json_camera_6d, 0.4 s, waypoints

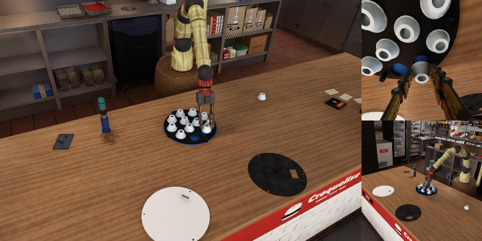R 138 22 1488, 5 96 28, 97 -11 19, 42. Base. Camera 988, 3 -79 -61
{"arm": {"position": [0.138, 0.022, 1.488], "rotation": [-0.216, -0.264, 0.940, 0.975, -0.112, 0.193], "gripper": 0.042}, "base": [0.000, 0.000, 0.000]}

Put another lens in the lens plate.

{"arm": {"position": [0.138, 0.023, 1.489], "rotation": [-0.217, -0.263, 0.940, 0.975, -0.111, 0.194], "gripper": 0.022}, "base": [0.000, 0.000, 0.000]}
